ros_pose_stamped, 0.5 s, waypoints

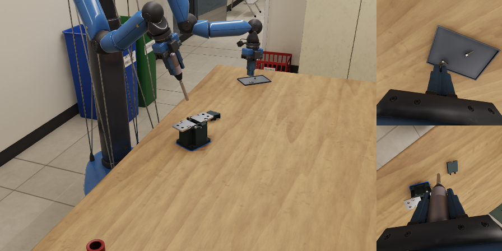R 536 -59 251, 12 33 -94, -13 94 32, 35. L 392 512 57, 6 -11 -99, 22 97 -9, 3. Base. Camera 1642 -910 737, -69 56 -46, 64 77 -2
right_pose: {position: {x: 0.5360, y: -0.0594, z: 0.2509}, orientation: {x: -0.055, y: 0.982, z: 0.166, w: 0.068}}
right_gripper: {position: 0.0348}
left_pose: {position: {x: 0.3924, y: 0.5125, z: 0.0571}, orientation: {x: 0.109, y: 0.992, z: -0.050, w: 0.036}}
left_gripper: {position: 0.0032}
base: {forward: 0.0000, left: 0.0000, turn_left: 0.000}

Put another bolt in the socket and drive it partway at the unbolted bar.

right_pose: {position: {x: 0.4355, y: 0.0023, z: 0.2506}, orientation: {x: 0.000, y: 0.943, z: 0.330, w: 0.050}}
right_gripper: {position: 0.0264}
left_pose: {position: {x: 0.3959, y: 0.3879, z: 0.0754}, orientation: {x: -0.226, y: 0.959, z: -0.169, w: 0.014}}
left_gripper: {position: 0.0054}
base: {forward: 0.0000, left: 0.0001, turn_left: 0.000}
